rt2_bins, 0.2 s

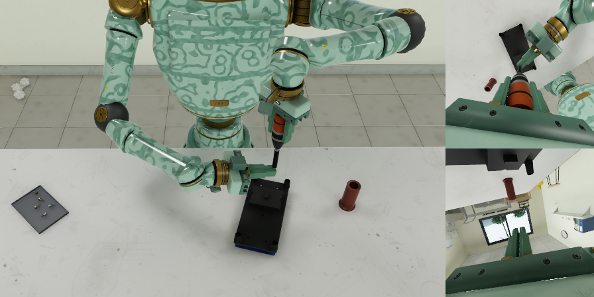R 441 130 935, -17 97 -15, -98 -17 0, 3. L 440 140 1074, 0 0 -100, -77 -64 0, 37. Base. Camera 1160 -12 1772, -69 2 -72, 1 100 1

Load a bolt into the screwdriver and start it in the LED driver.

0 128 128 128 128 128 128 255 128 128 128 128 128 131 255 128 128 128
